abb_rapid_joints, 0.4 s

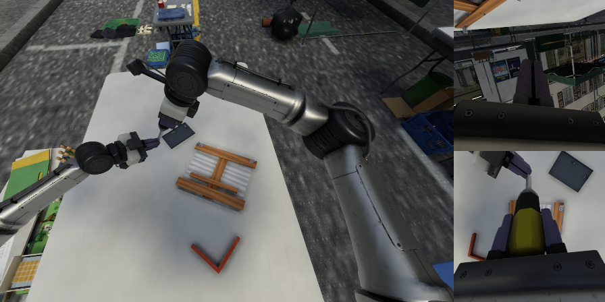R joints 88 5 -72 88 86 -77 1, 502 154 350, 8 51 -86, 99 -15 1, 32. L joints 38 69 -49 118 80 -31 147, 510 265 197, 58 -64 -51, 81 47 35, 2. Torso joints 304. Base. Head 0 62. Camera 224 0 675, 47 0 -88, 0 -100 0
T_ROB_R: MoveAbsJ [88.1,4.9,-71.9,88.2,86.4,-76.9,0.6], vmax, fine, tool0;
T_ROB_R: g_MoveTo 32.2;
T_ROB_L: MoveAbsJ [38.2,69.2,-49.0,118.5,79.7,-30.7,146.9], vmax, fine, tool0;
T_ROB_L: g_MoveTo 1.7;
Set_torso [304.4];
Set_base [0.0,0.0,0.0];
Set_head [-0.1,62.0];

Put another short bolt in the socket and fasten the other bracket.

T_ROB_R: MoveAbsJ [88.1,5.0,-71.8,88.2,86.4,-76.8,0.6], vmax, fine, tool0;
T_ROB_R: g_MoveTo 0.2;
T_ROB_L: MoveAbsJ [39.0,69.0,-48.5,119.4,78.7,-32.0,148.9], vmax, fine, tool0;
T_ROB_L: g_MoveTo 0.4;
Set_head [-0.2,62.0];
